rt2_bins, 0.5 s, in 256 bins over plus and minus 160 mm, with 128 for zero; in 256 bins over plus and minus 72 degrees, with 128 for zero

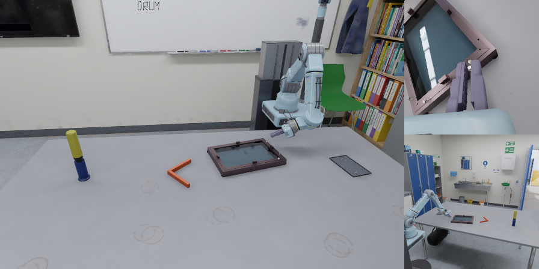R 516 -281 830, -17 -86 -47, -93 30 -21, 6. Base. Camera 1537 -765 1414, -87 11 -48, 12 99 0

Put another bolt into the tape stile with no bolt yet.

0 114 113 130 126 150 139 255 128 128 128
